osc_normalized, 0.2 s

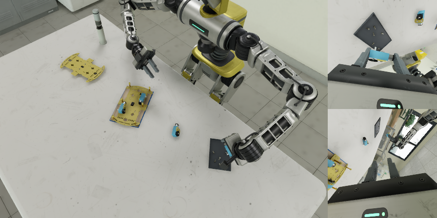R 337 -48 937, 13 97 -20, -59 24 78, 29. L 343 433 879, -24 -45 -86, -13 -86 49, 63. Base. Camera 858 651 1822, -38 -46 -80, -76 65 -1

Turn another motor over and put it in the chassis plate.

[0.002, 0.006, -0.003, 0.000, 0.000, 0.000, 0.47, 0.005, -0.300, 0.022, -0.126, 0.118, 0.165, 0.03, 0.000, 0.000, 0.000]
